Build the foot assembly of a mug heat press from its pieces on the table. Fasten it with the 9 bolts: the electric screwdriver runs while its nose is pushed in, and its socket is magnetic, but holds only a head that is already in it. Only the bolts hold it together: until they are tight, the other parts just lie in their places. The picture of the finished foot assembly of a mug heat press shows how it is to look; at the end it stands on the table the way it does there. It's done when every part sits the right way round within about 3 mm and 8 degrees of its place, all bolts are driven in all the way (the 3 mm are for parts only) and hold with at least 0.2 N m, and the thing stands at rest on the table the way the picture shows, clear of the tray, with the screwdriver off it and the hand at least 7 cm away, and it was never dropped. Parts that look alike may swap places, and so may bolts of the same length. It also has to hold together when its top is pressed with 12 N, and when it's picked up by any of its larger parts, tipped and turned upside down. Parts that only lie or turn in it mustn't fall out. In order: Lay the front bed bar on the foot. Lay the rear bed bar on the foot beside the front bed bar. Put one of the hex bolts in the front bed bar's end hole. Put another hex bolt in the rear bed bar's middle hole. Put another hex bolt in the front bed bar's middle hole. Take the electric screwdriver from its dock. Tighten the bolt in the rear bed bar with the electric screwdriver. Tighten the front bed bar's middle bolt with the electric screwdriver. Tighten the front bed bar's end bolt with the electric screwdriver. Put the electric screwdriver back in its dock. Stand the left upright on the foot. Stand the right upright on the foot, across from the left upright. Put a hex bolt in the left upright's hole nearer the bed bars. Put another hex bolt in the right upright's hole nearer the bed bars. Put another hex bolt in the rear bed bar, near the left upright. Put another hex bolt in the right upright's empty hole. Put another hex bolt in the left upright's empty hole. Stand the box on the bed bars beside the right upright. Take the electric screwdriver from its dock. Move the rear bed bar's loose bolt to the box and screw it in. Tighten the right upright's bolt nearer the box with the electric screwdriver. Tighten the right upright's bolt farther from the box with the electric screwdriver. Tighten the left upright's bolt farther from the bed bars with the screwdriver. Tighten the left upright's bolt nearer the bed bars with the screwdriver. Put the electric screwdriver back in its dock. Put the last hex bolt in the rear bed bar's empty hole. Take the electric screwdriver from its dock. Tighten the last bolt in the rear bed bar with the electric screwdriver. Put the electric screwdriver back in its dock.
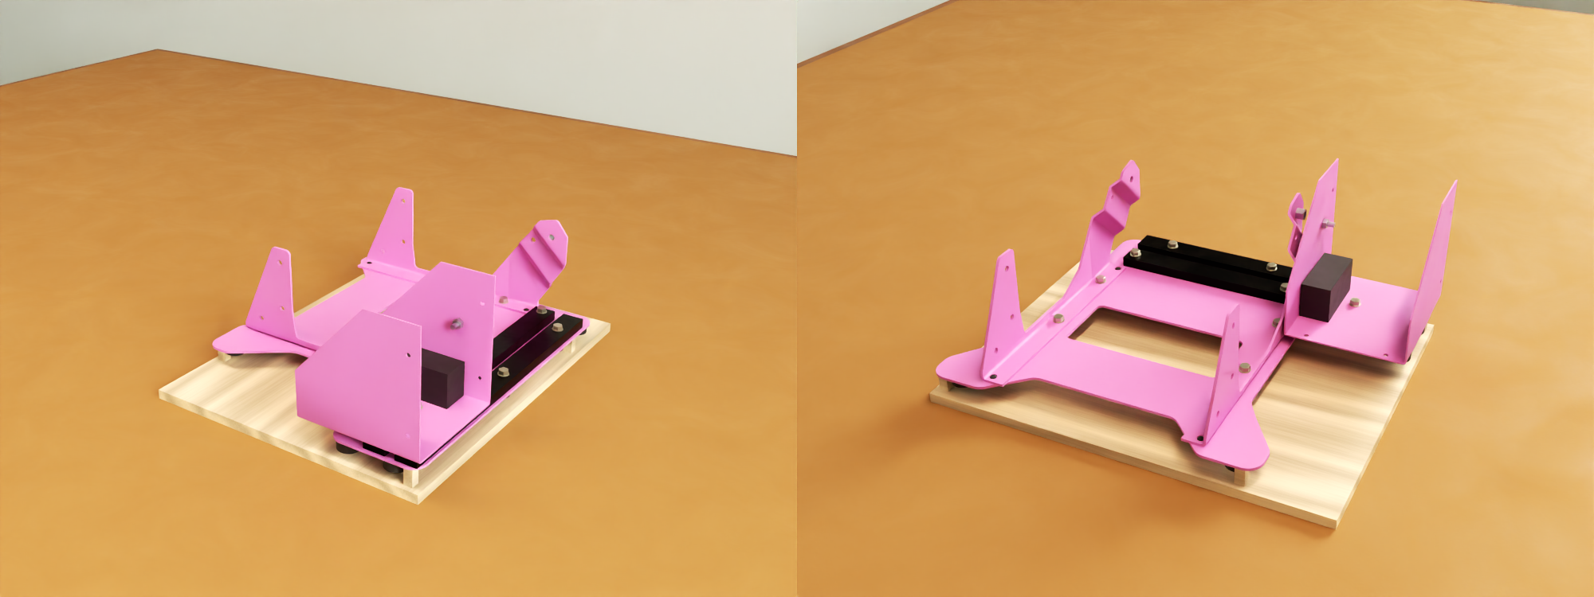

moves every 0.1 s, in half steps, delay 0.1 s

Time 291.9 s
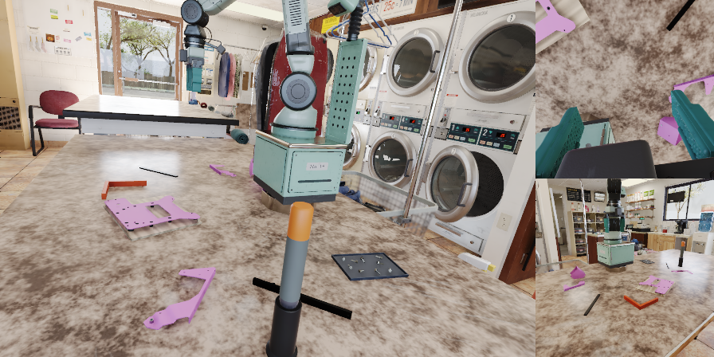C517 R441506513500600500459500591094e511407503

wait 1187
R499502496
R493512471500504500500
R488524443500510500466
R486534419500512500500
R486540404500514500500
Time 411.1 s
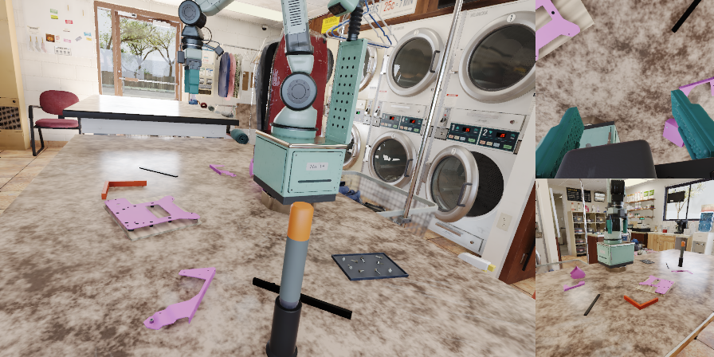C517 R440508507500600500462500593094e509407502

R491540399500514500500
R494540396500514500500
R497538400500514500500
R501536399498516500500
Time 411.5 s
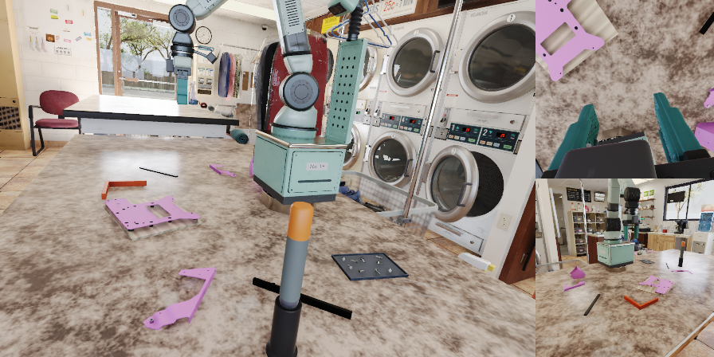C517 R438516487501600501472500596060e502409498

R509536399498516500500
R515538397498514500500
R521538396500514500500
R524538399500514500500
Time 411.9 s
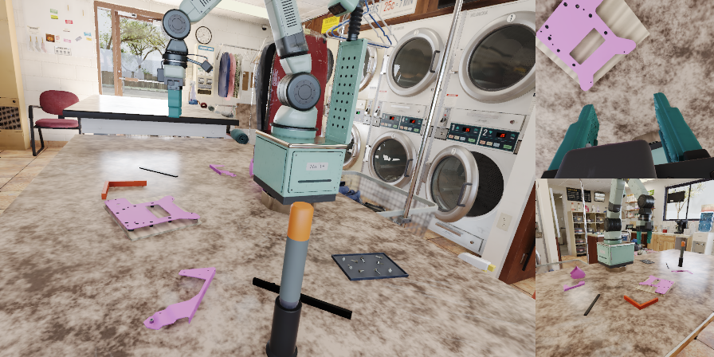C517 R439524465501600500483500598060e495412490

R531538401500514500500
R535538402498514500500
R538534406498514500500
R542534405500514500500
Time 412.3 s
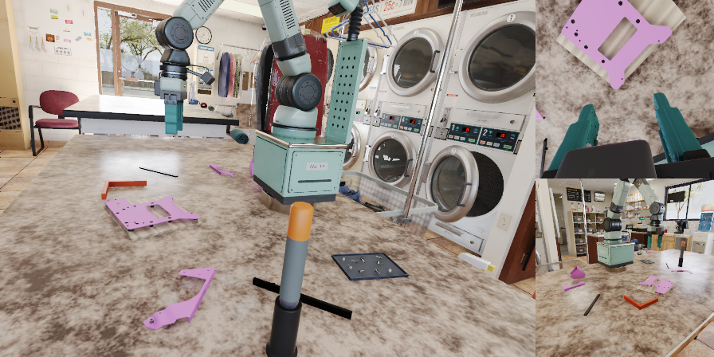C517 R445532445501600501493500600060e491416480

R544534406500514500500
R549536407500514500500
R554536412498512500500
R558538413498512500500
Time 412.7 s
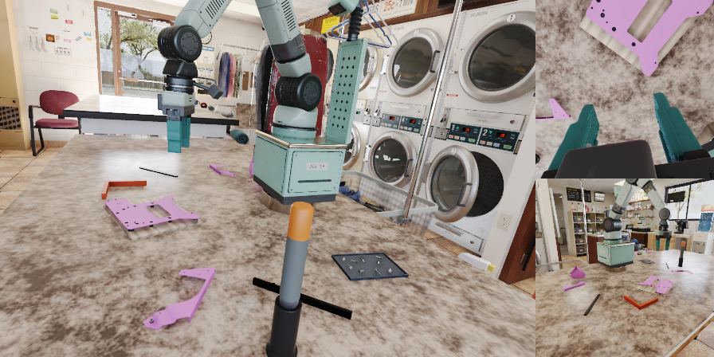C517 R455539426501600501503499600060e491420467

R562536418500514500500
R561534425500514500500
R566534428498512500500
R571536429498512500500
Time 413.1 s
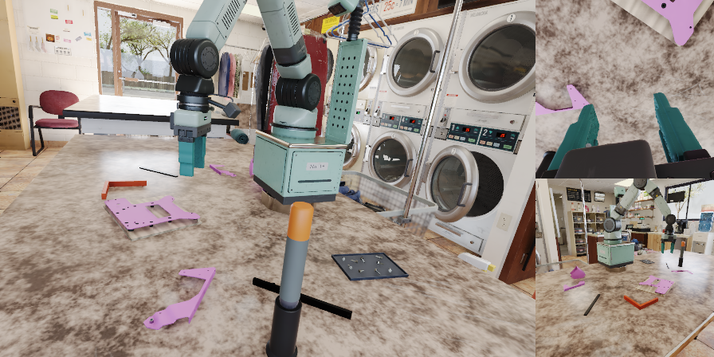C517 R468547409501600501513499599060e494426454

R581536430500512500500
R584536431500512500500
R589536434500512500500
R586536441500512500500
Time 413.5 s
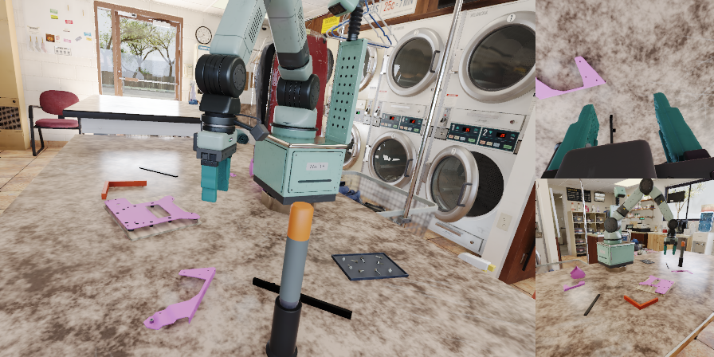C517 R484554394500600501521499598060e502432441

R590534446500512500500
R589534453498512500500
R590532457498512500500
R591532461500512500500
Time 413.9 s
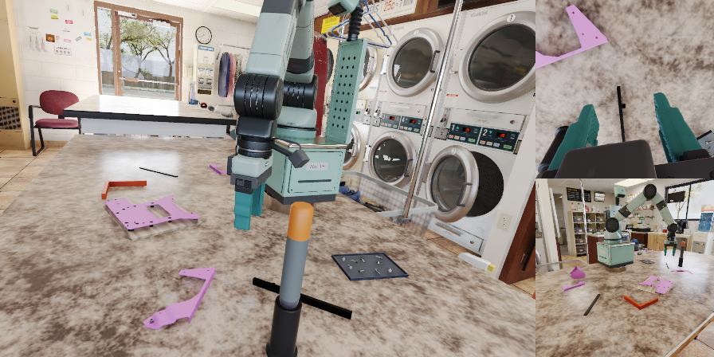C517 R502562383500600501530499595060e514439432

R592530464500512500500e550530471
R583530471500510500500
R563530478500506498500
R540530486500504498500
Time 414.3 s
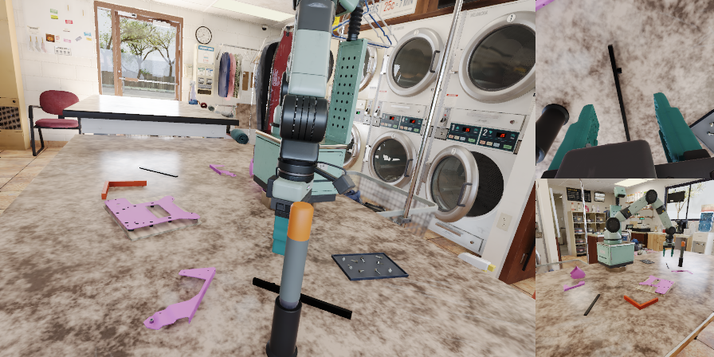C517 R521568375500600501538499593060e525445425

R519518493
hold
R500500498
hold
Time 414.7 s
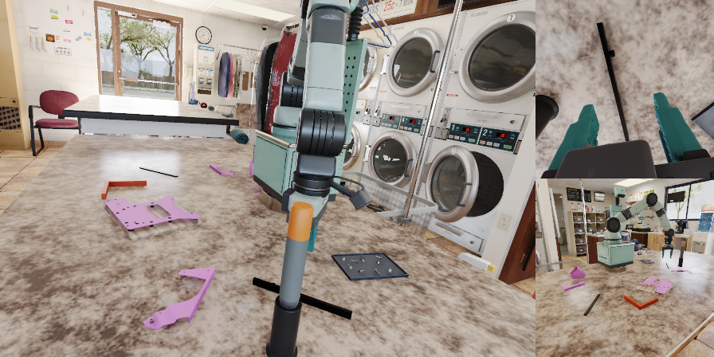C517 R526572374501600501539499592060e528449423

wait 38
R500502500500500500472
R498514500
R498532499499500502500
R498546499
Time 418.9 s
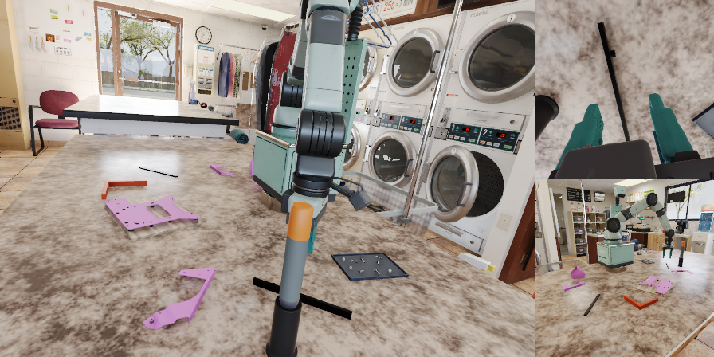C517 R526573374501600501539499592043e528449422

R498550500
R496550501
R496548499
R498542499
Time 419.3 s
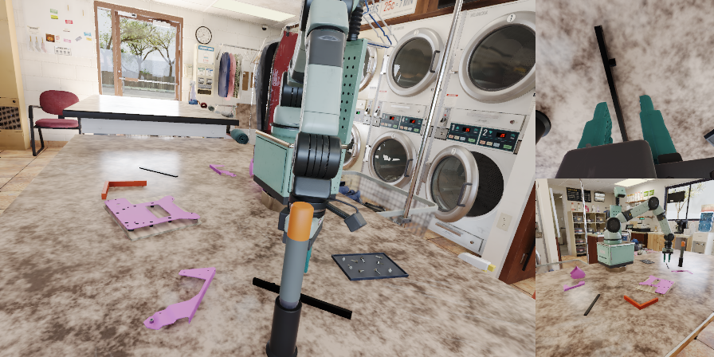C517 R525583374500600501539500592032e528456419

R500530502
R503516503
R503508505
R504502507
